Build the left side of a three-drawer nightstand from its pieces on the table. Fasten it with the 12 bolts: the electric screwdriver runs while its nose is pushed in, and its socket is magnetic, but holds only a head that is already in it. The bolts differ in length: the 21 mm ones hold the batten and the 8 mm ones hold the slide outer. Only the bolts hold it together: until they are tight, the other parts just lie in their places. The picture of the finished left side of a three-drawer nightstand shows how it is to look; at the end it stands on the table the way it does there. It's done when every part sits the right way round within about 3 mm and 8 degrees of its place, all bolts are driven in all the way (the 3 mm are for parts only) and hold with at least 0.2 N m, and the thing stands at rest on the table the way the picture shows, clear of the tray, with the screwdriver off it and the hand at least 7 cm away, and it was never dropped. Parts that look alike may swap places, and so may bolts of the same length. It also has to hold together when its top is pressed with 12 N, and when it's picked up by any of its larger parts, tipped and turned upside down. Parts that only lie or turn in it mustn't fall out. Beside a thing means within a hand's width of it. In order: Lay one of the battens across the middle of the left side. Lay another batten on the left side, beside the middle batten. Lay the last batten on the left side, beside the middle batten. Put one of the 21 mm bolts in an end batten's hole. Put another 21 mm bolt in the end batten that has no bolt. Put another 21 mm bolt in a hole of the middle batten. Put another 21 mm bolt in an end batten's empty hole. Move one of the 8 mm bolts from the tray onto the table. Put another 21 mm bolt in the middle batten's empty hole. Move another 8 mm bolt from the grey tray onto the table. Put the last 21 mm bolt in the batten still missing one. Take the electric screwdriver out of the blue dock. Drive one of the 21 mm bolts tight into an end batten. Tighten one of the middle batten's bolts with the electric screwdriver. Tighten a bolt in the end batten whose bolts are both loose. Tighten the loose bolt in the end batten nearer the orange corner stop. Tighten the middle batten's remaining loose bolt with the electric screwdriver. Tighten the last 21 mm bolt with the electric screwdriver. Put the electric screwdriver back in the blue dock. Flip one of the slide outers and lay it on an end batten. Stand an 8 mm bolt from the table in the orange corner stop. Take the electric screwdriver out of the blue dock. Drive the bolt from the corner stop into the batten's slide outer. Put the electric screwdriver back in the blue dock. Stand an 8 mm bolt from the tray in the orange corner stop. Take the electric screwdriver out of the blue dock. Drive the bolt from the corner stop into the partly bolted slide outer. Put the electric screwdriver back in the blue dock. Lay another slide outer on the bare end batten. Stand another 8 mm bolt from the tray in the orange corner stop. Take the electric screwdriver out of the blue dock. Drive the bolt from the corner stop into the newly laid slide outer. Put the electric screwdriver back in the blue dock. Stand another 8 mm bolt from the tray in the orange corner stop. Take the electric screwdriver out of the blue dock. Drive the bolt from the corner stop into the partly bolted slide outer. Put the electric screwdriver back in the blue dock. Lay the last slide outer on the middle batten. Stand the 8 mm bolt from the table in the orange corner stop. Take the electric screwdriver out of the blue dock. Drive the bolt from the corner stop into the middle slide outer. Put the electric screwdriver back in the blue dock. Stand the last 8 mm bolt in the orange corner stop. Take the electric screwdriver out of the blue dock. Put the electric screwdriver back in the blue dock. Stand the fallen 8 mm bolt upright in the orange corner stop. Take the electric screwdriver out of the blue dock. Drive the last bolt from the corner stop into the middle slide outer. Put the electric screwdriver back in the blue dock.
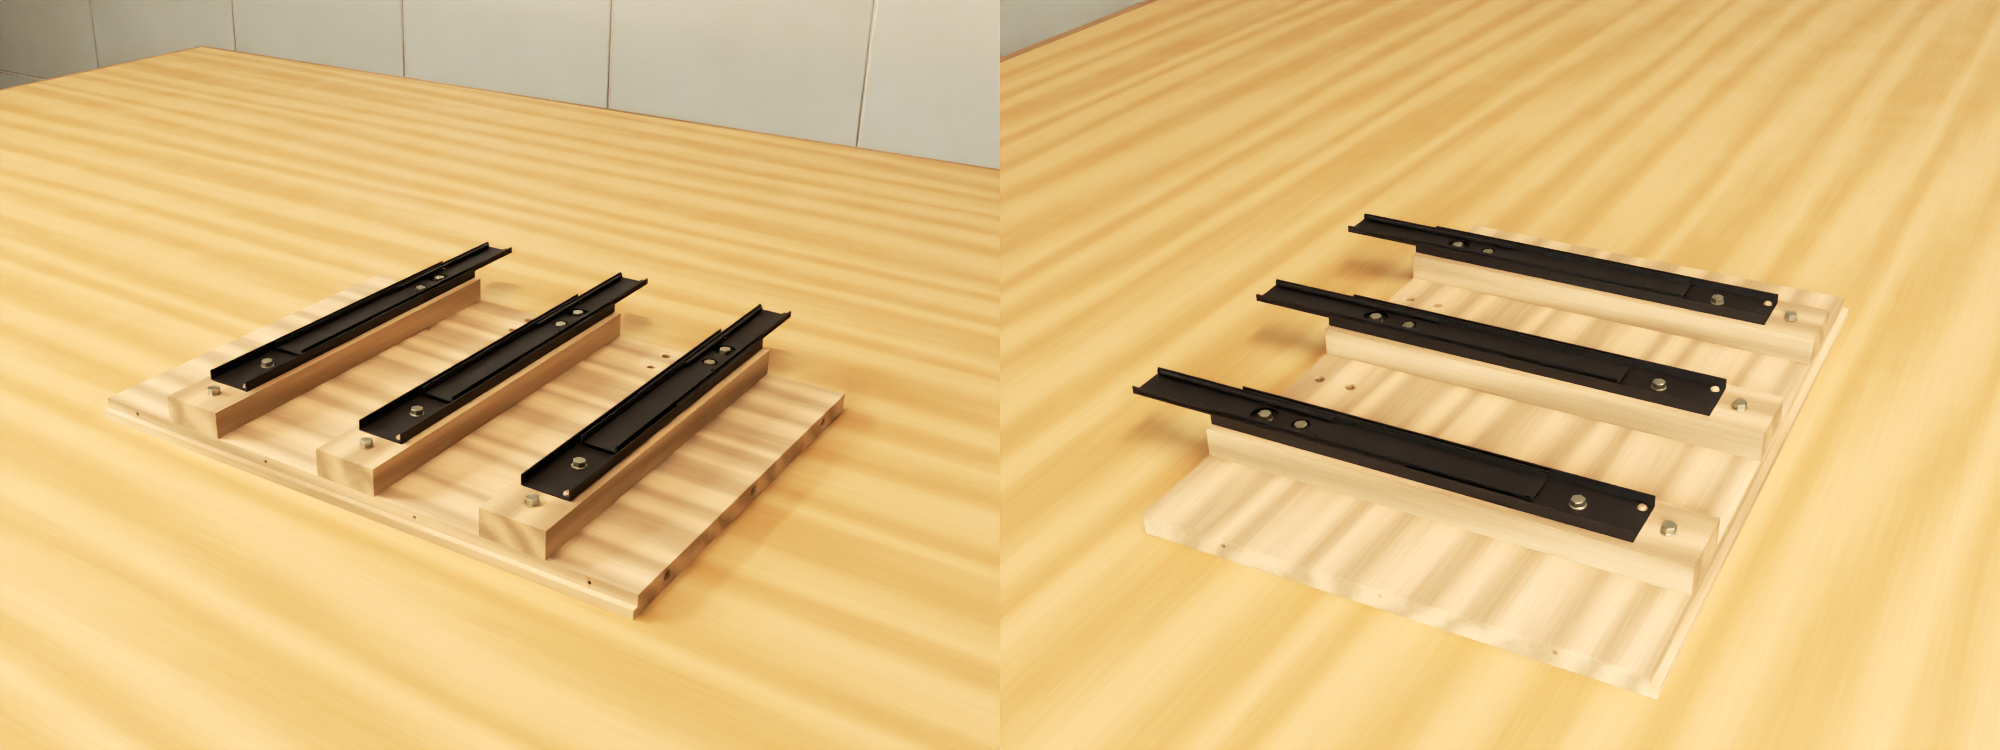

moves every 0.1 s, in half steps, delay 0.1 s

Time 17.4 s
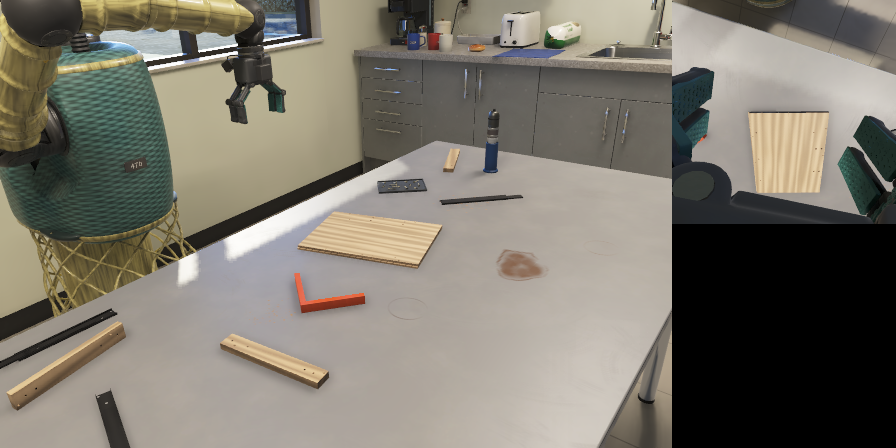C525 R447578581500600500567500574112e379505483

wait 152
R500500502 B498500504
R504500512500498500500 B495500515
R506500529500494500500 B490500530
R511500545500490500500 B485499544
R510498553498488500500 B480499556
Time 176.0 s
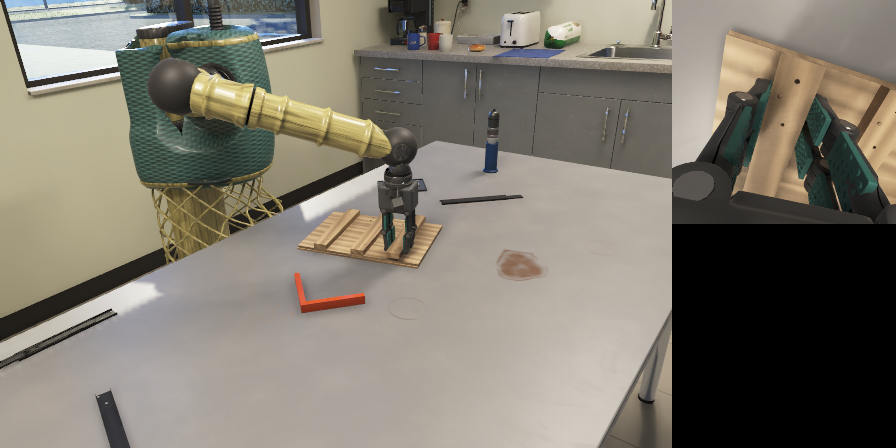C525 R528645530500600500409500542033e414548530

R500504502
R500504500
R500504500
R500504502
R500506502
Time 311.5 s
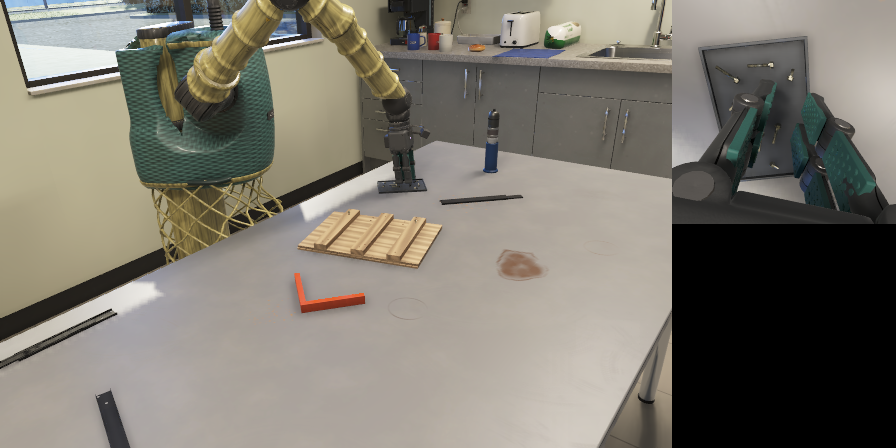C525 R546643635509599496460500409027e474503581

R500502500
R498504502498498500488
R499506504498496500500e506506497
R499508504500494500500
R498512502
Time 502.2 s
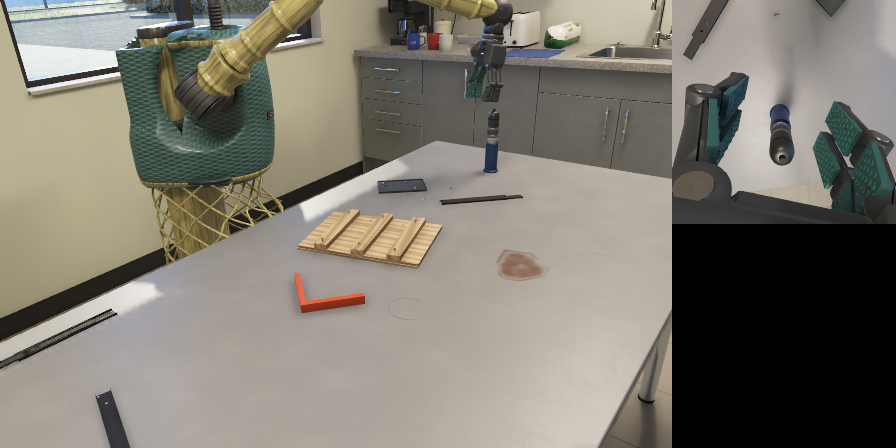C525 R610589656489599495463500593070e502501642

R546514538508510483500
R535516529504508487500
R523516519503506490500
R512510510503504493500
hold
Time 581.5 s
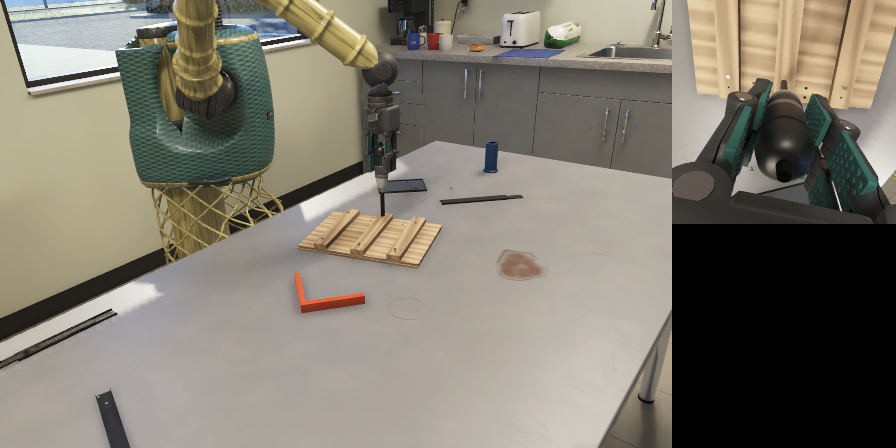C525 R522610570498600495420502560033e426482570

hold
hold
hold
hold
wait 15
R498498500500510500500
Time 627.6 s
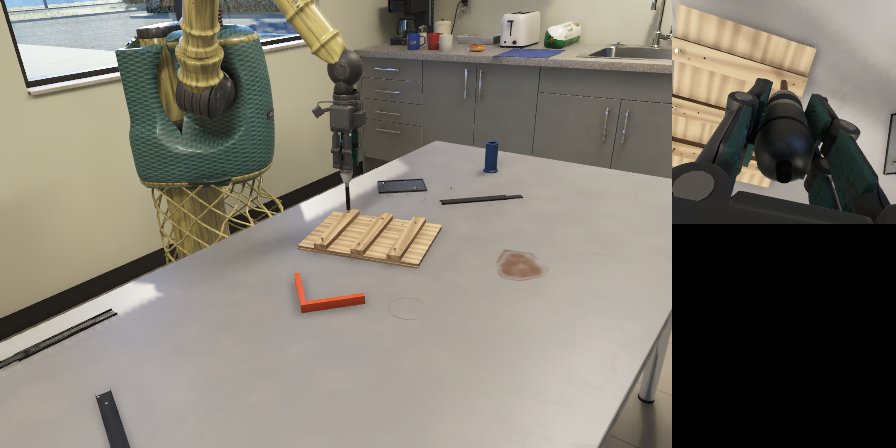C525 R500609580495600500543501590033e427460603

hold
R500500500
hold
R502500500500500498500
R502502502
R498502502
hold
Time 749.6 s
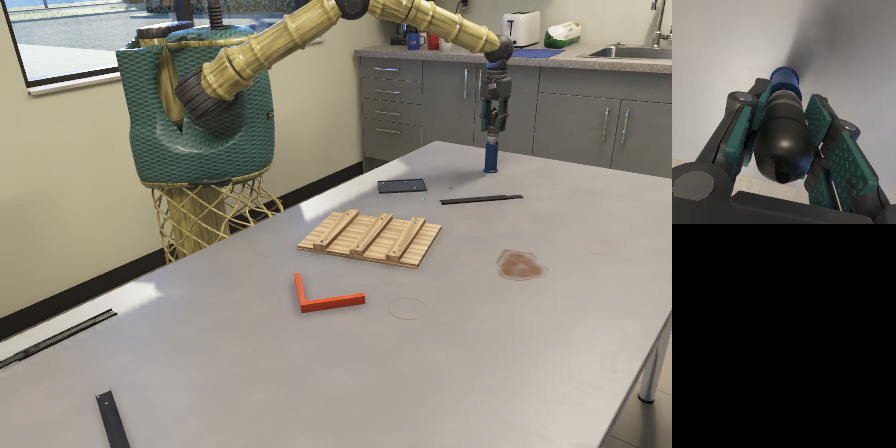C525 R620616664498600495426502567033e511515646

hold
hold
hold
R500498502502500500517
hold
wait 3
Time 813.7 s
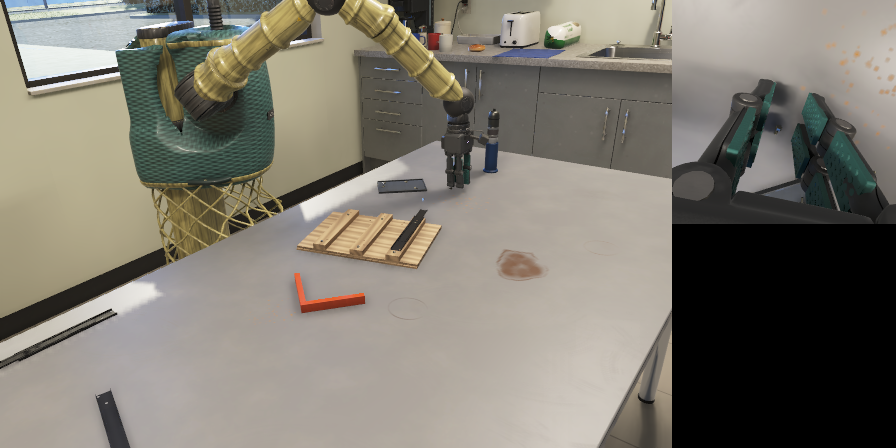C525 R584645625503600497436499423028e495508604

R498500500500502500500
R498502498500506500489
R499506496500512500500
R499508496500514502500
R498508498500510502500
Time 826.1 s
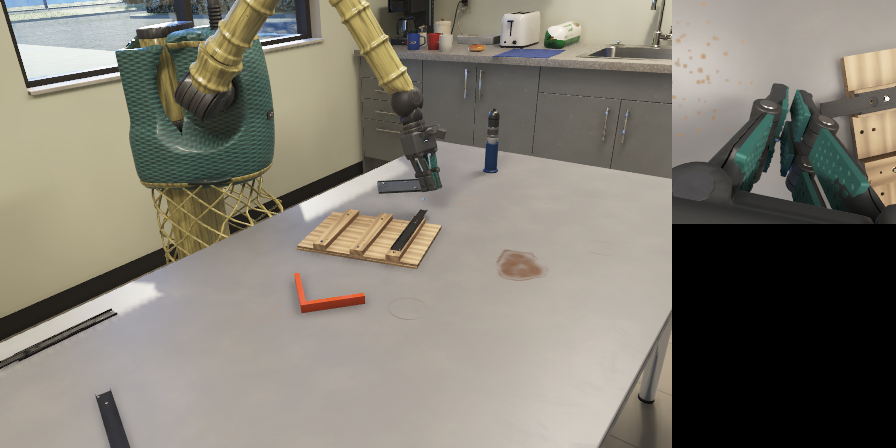C525 R554633584525591468421500438006e479479628

R436490418482506488500
R434490419482506490500
R435490416482506490500e570558633
R433494415482506488500e578580618
R431496415482506488500e570584581
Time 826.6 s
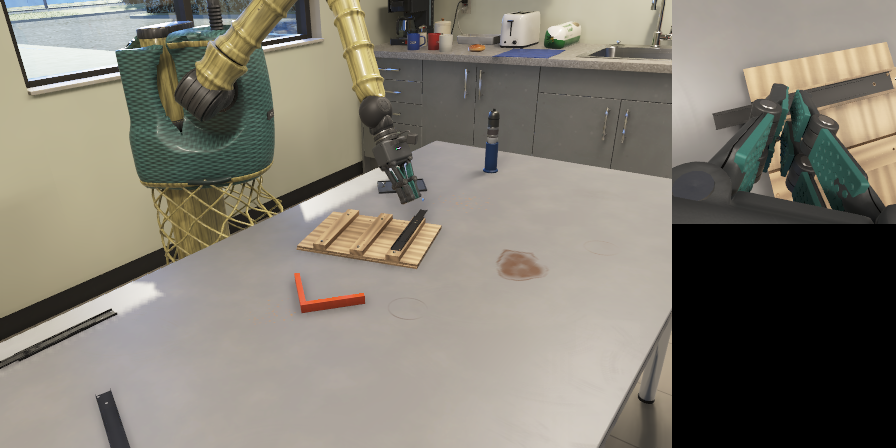C525 R535630561533583454418500442006e493489659

R433498415480506491500e555570528
R437502412480506491500e547560489
R436506410482506488500e540552466
R433504413482506488500e539556462
R429502413480506491500
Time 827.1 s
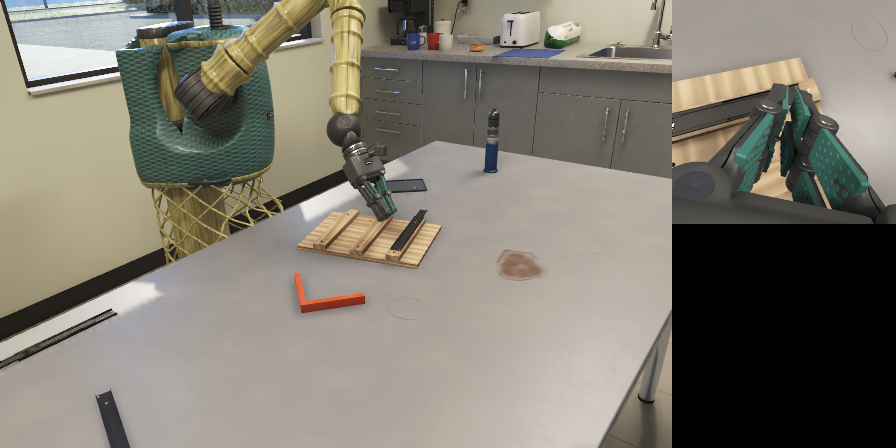C525 R517630537538570440415500447006e504504656

R431500413480506491500e542570456
R433504411480508491500
R432510409480508491500
R432510409480506491500e527576423
R430508409480506491500
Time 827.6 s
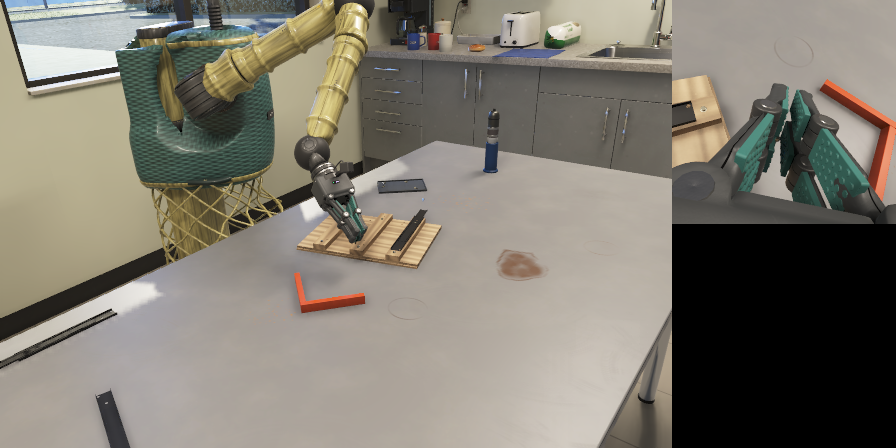C525 R499630512540556427413499451006e513522639

R429510411480506489500
R431512417478506489500e510580416
R436512422478508489500
R441516430478508491500
R449516443481506493500e501570439
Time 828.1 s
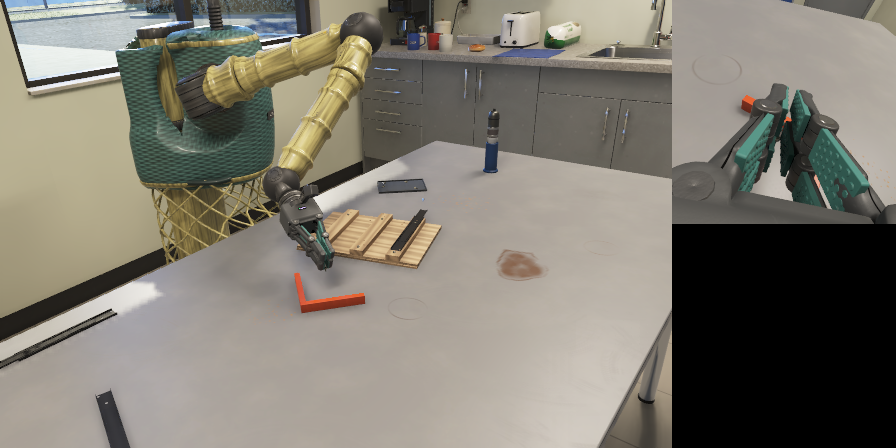C525 R481633490540537416410499457006e516542618

R461514453485504492500
R471512466487504494500
R480510477489504495500
R490506487
hold
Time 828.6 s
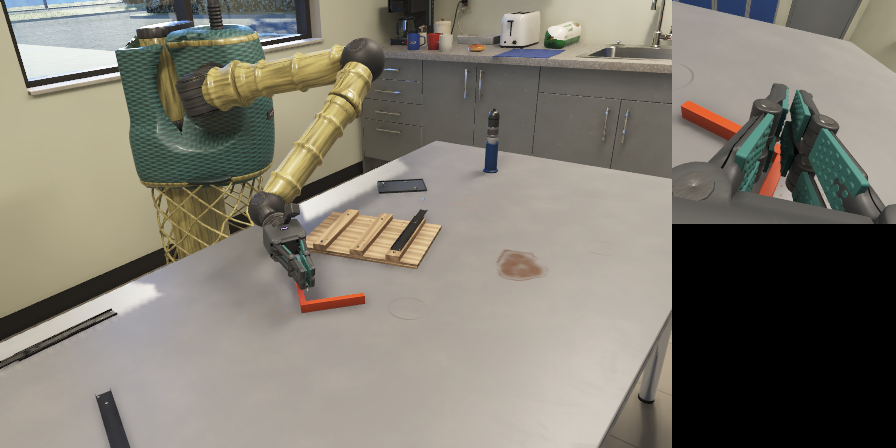C525 R474636481539526412409499460006e515553609

hold
hold
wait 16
R500500500
R500502500
R500504500
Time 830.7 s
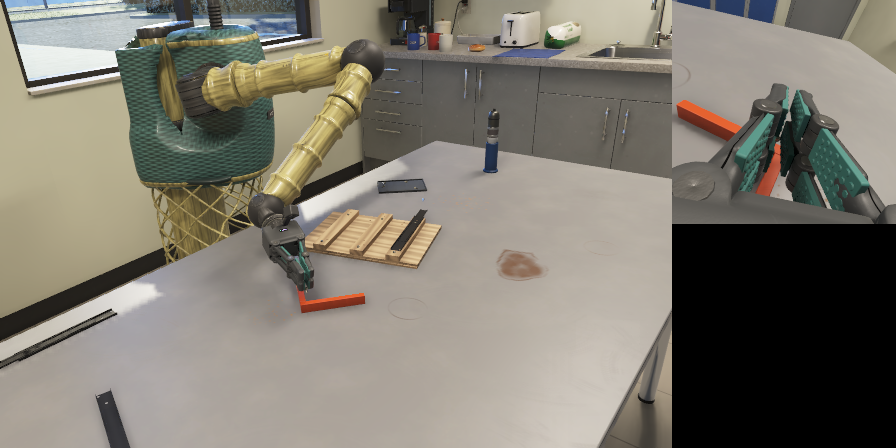C525 R474636481539526411408499460006e515553608

R500506502
R502508502
R502510502498500498500
R500510502
R498510502
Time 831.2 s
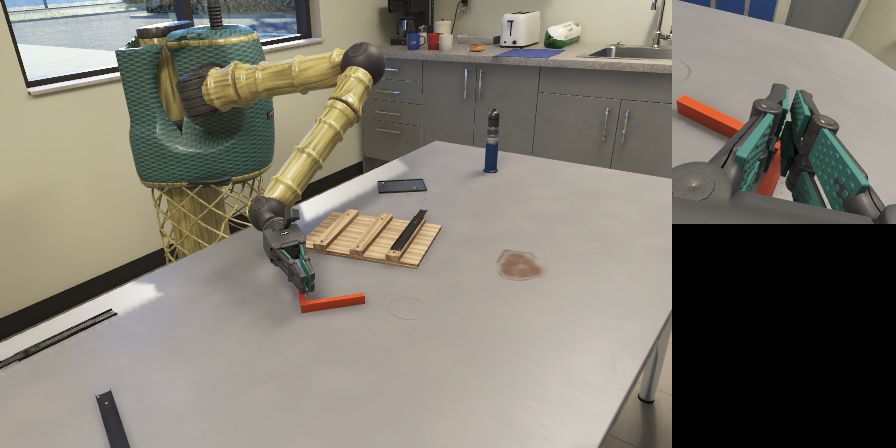C525 R474638481539525411408500460006e515555608

R500510502
R500508502
R500506502
hold
R500502500
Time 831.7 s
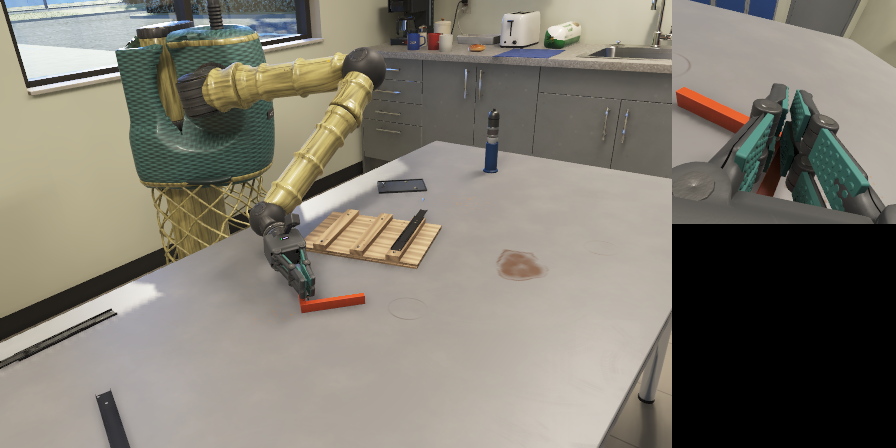C525 R474641481539525411408500460006e516558608

R500502500
R498504500
R498504500
R500504502
hold
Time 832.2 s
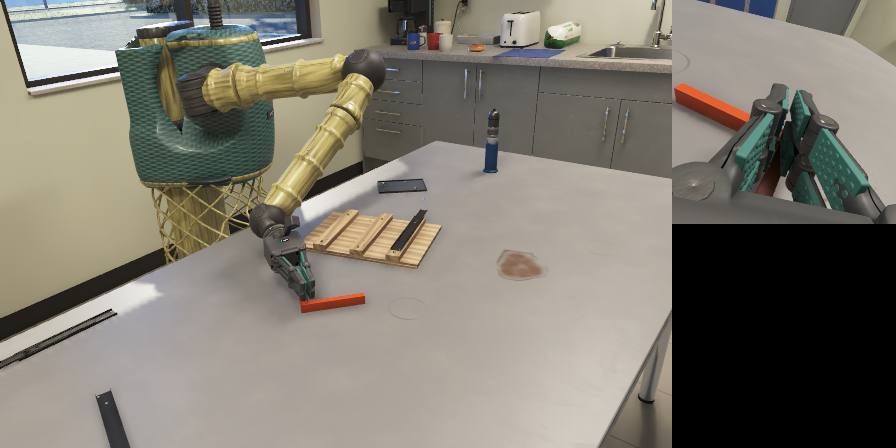C525 R474642481539525411408500460006e516559608

R500498502
hold
hold
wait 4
R500496502
R500494502
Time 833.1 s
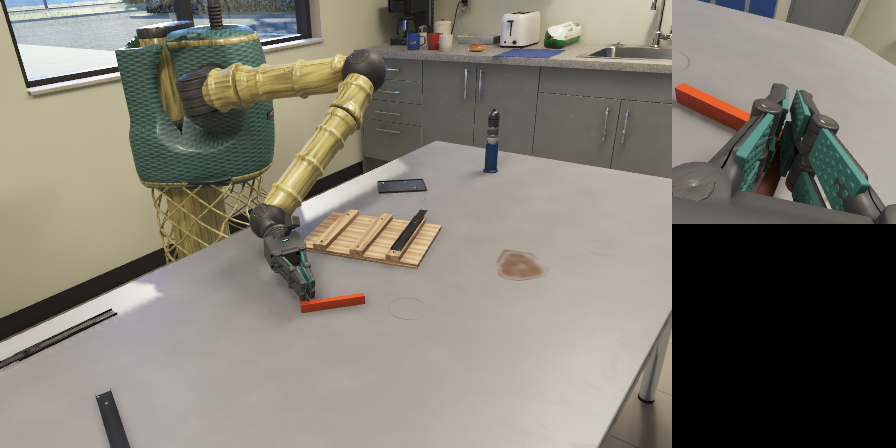C525 R474642481539525411408500460006e516559608

hold
hold
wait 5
R498498500
R498496500
R498496500
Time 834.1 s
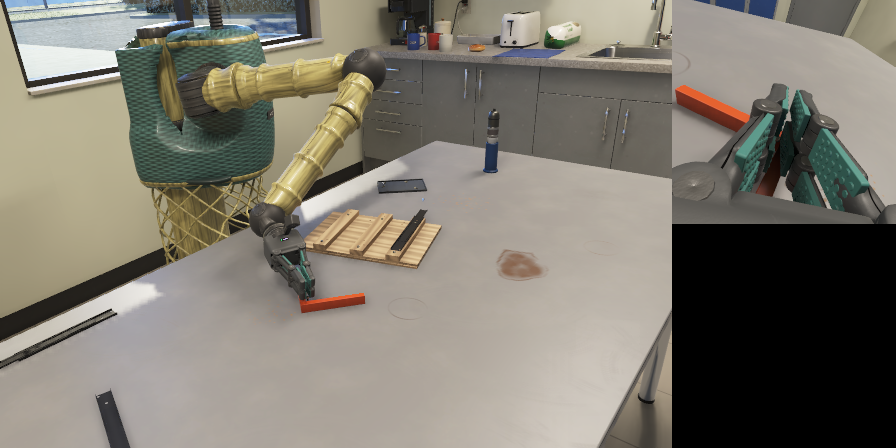C525 R474641481539525411408500460006e516558608

R498498500
R496498501
hold
R498500498
R498500500
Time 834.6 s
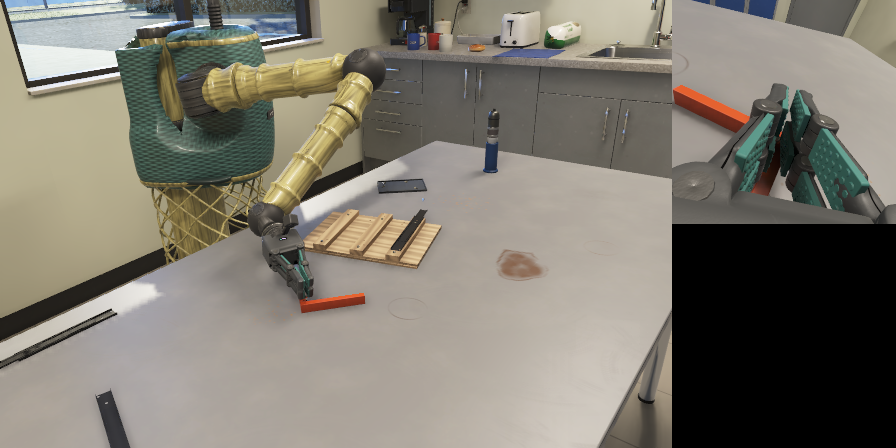C525 R474641481539525411408500460006e516558608

R496500503
hold
R500498502
hold
hold
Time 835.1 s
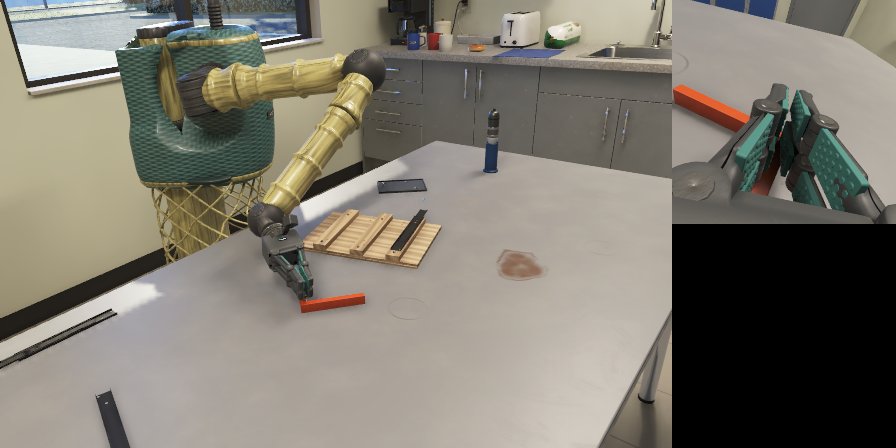C525 R473641481539525411408500460006e516559607

hold
hold
hold
hold
R498500500
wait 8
R500498500
R502498500
hold
R502500500
R500500498
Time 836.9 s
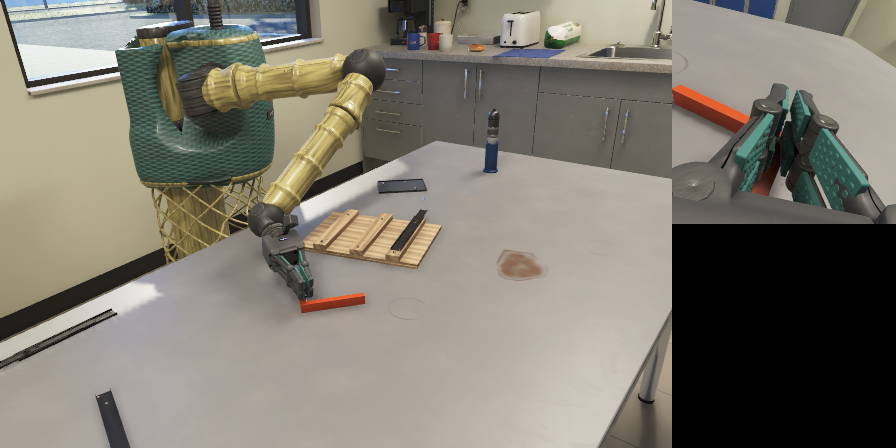C525 R474641481539525411408500460006e516559607

hold
R500498498
hold
R500500498
R502500498
R500498500
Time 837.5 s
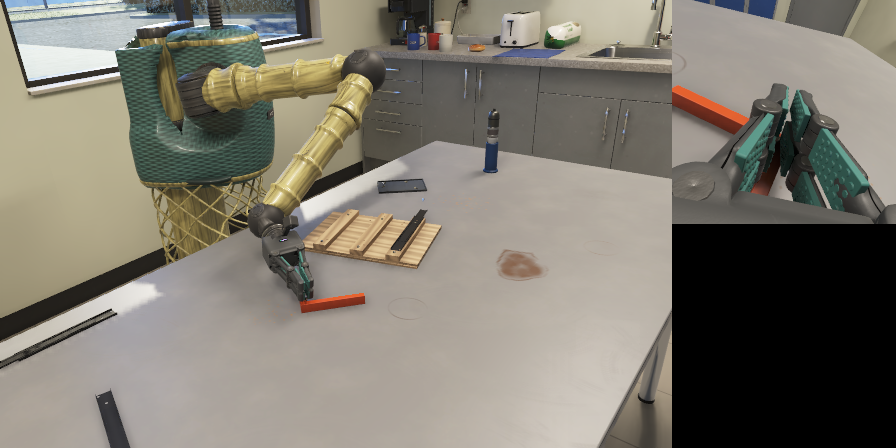C525 R474641480539525411408500460006e515559607

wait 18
R500500500
R498502500
hold
R500500500
R500498500
hold
hold
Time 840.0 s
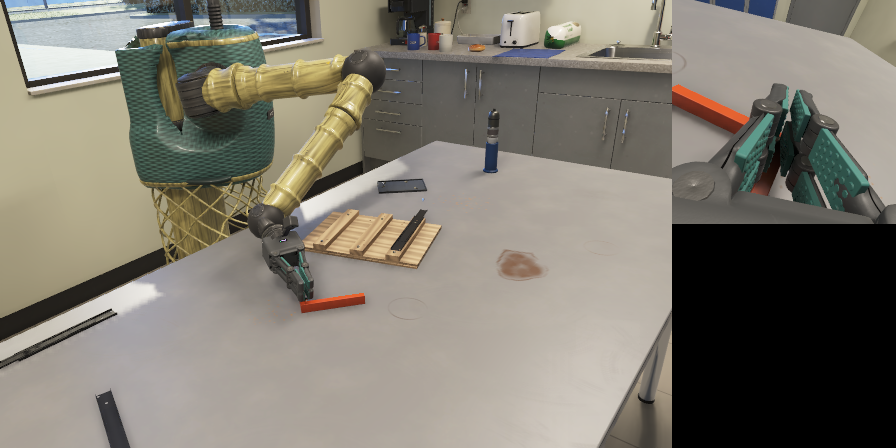C525 R474641480539525411408500460006e515559607

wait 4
R498498500
hold
R498500500
R498502500
R500498500
hold
hold
hold
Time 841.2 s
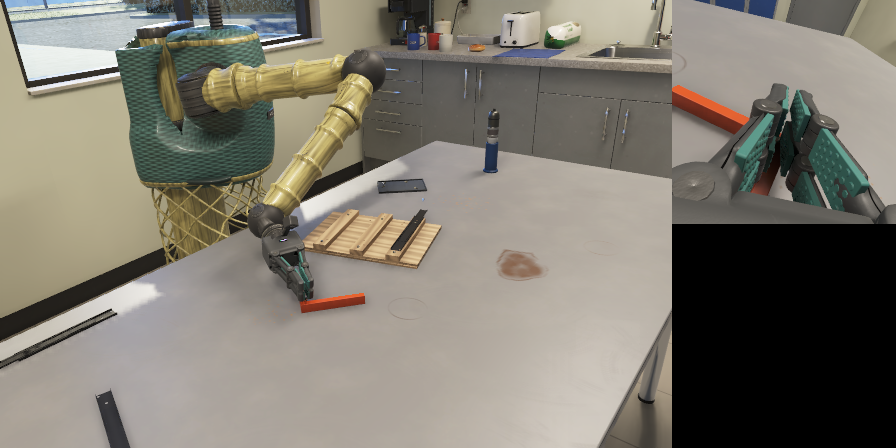C525 R474641480539525411408500460006e515559607

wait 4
R498500500500500500514
R498500500500500500503
R500500500500500502506
R500498502
R500496502
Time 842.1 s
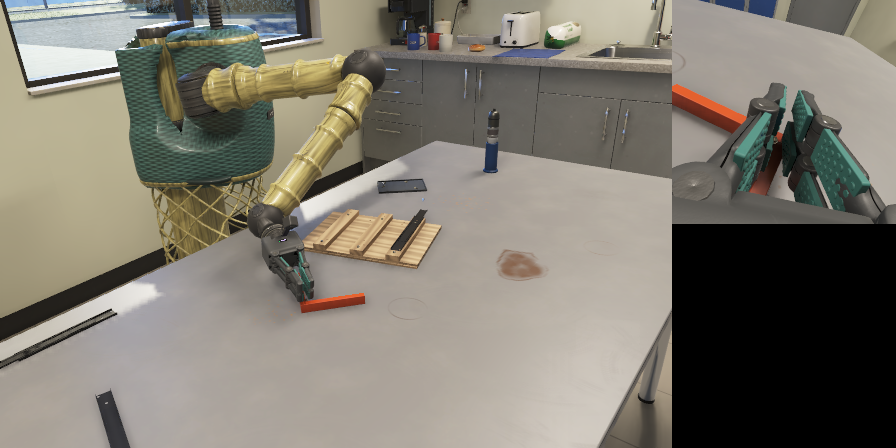C525 R473641480539525411408499460013e515559607

hold
hold
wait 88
R500496500
R500488502
R505476503
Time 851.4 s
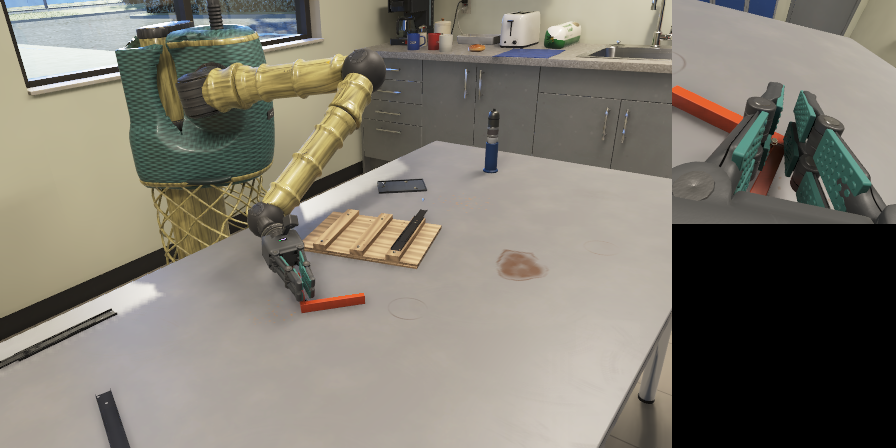C525 R473640480539525411409499460013e515558607

R509464505502500500500
R514452512504498501500
R517444520507498503500e498434531
R522436529509498505500
R532428538509496505500
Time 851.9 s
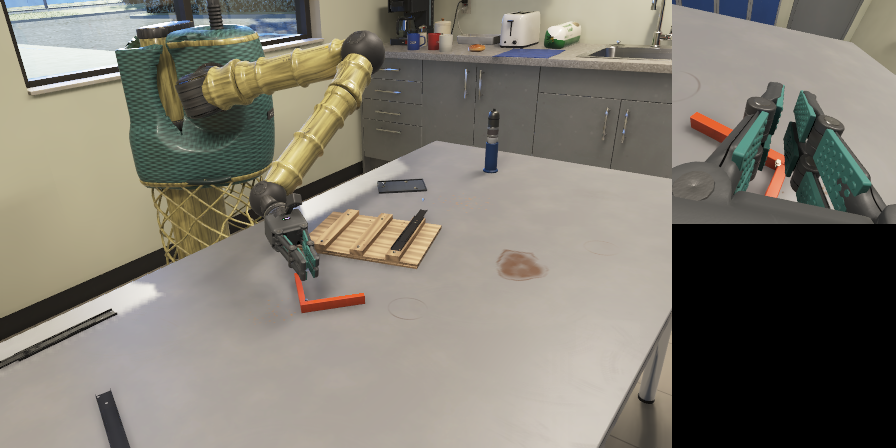C525 R478627484539530413409499458013e515544615

R541428547511496506503e491404566
R546434554513496506500
R550442564515496506505
R556450569515494508500
R559454574515494508504e471412591
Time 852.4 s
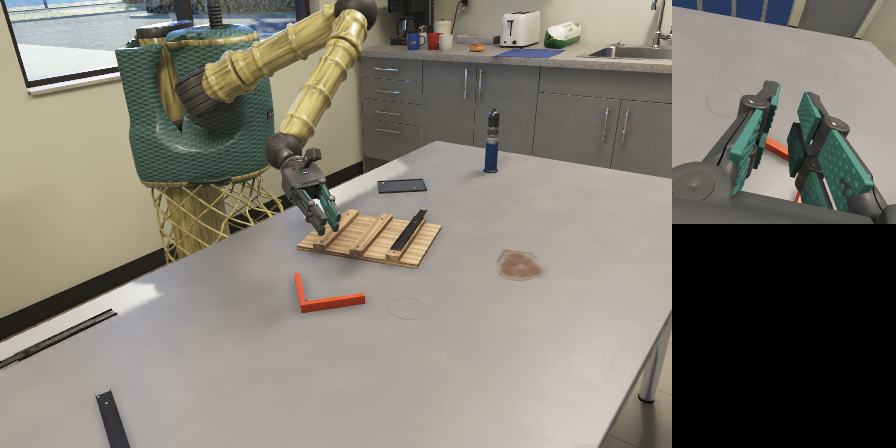C525 R489611498541542419411499455019e513524631

R556456579515496508500
R556460581513496508504
R566468581513494508500e457426581
R555478561511496506500e452426547
R526490527507498503500e454436503
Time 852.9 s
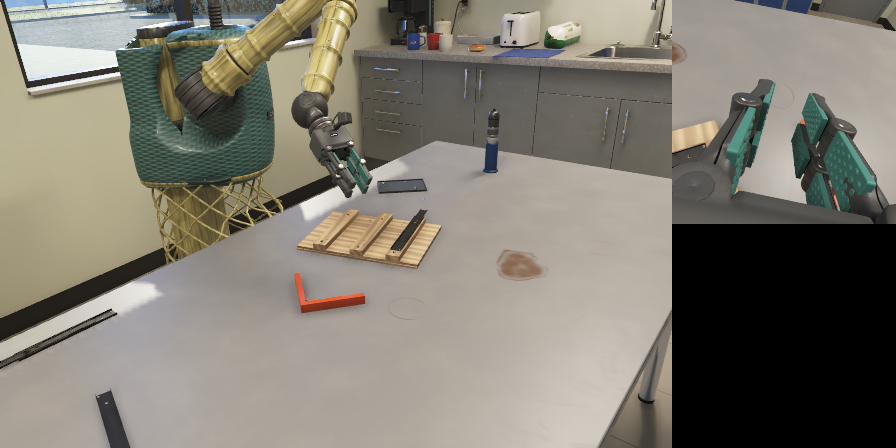C525 R506600521540555426413498451029e502499659

Re457444470
Re458450462
Re458452464
Re458456464
Re458458464
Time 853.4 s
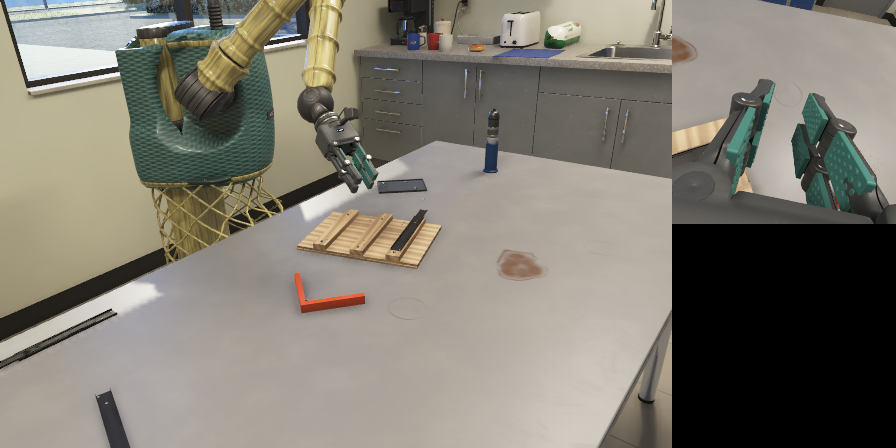C525 R507600521540556427413498451029e491486650

R503498504502498500504e459460470
R525490535507498503500e458458504
R552478567511496506504
R567470585513494508500
R567472585513496508504
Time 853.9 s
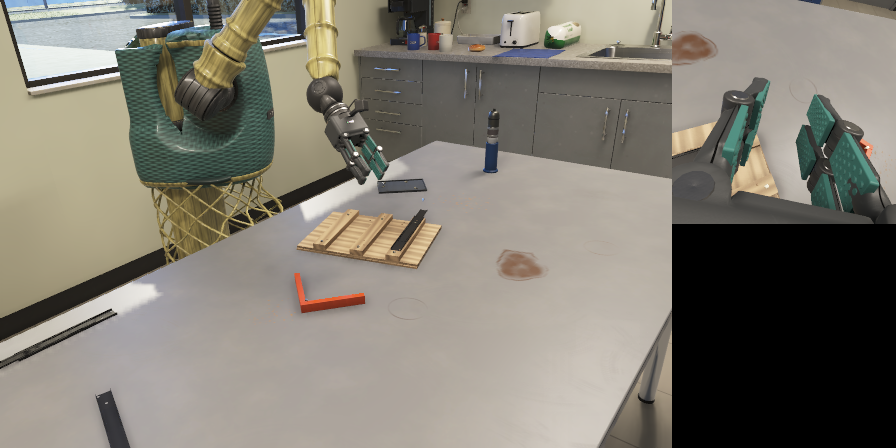C525 R517597533540562432415499448037e479475655

R565480584513496508500
R567486583513494508503
R567486583513494508500
R564486582515494508504
R566484579515494508500
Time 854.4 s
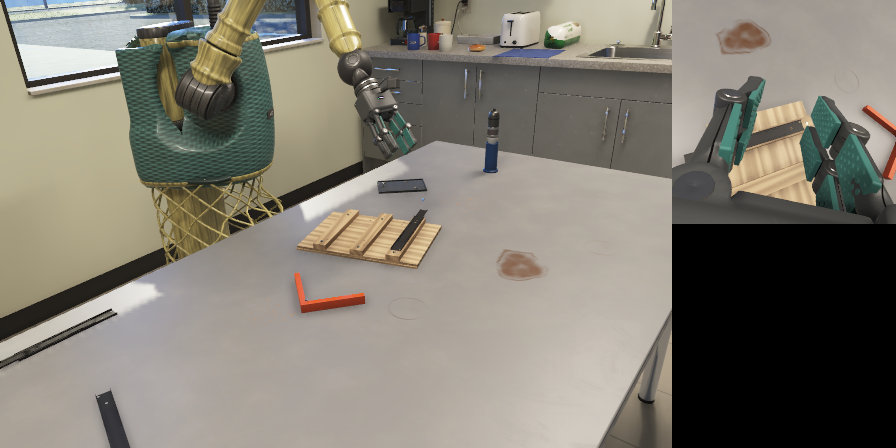C525 R534592556538572442417498444050e467466662

R566484579513496508503
R567488583513496508500
R567492587513494508504e480488485
R565494586513494508500
R565496586515494508503
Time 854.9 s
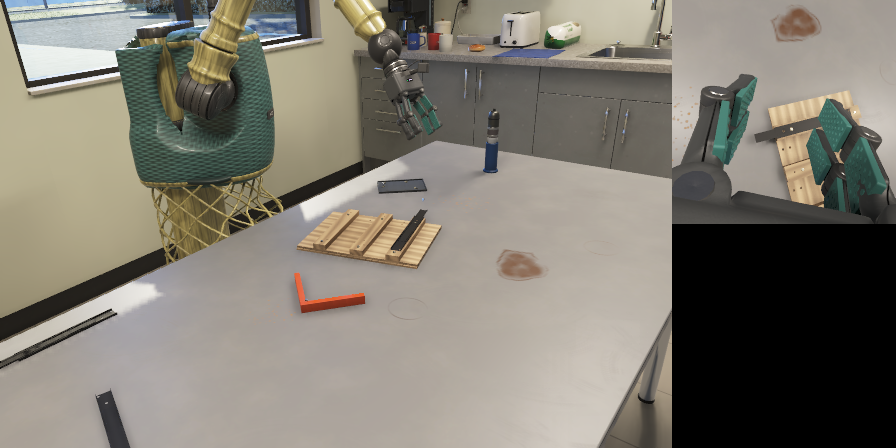C525 R552589579533581452420498441057e461462661

R567498583515494508500e503502477
R568498579513496508503
R570498581514496510500
R571498583514494510503
R568500579513494508500
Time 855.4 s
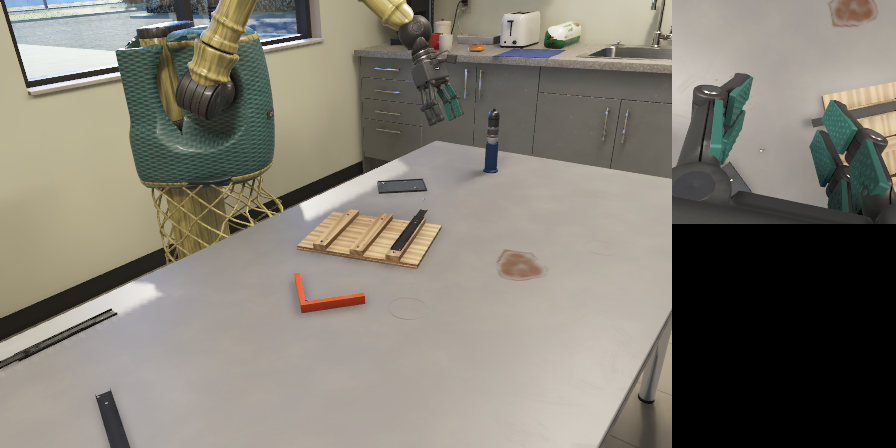C525 R569588600528588463422498437067e463464657

R569502583513494508500
R567500587513494508500
R563498588512494510500e538526497
R563496588514496510500
R564500590514496510505
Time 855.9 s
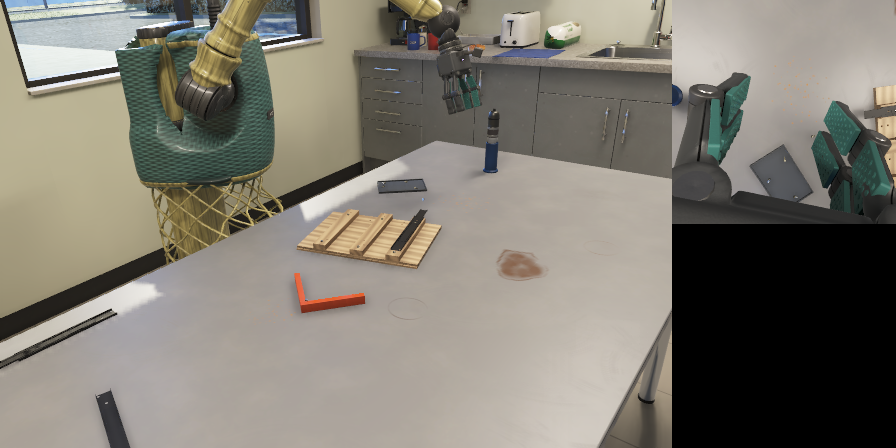C525 R587588623521594474425498433068e473470654

R565506588514494510500
R565508584514494510500e553546500
R566508581514494510497
R568508581514494512500
R563510576514494512500
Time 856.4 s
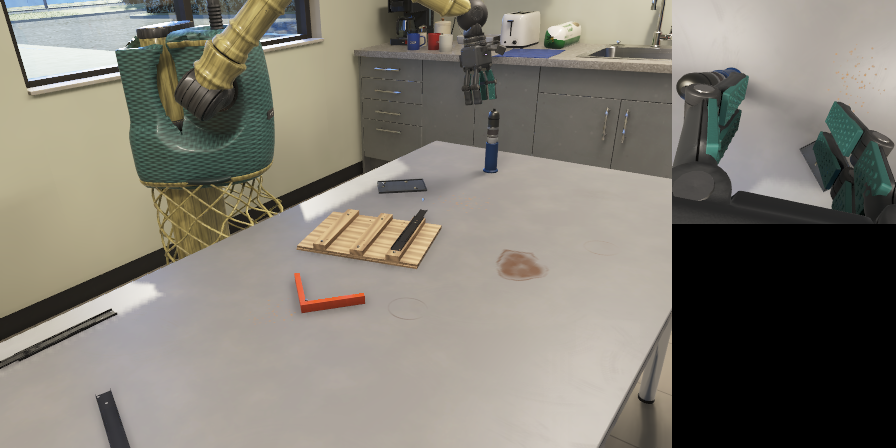C525 R605589647511599487429499430070e487482654

R556514567514494510500
R544512554511496508500
R537510543509496509500
R527508530507496505500
R517508522507498503500
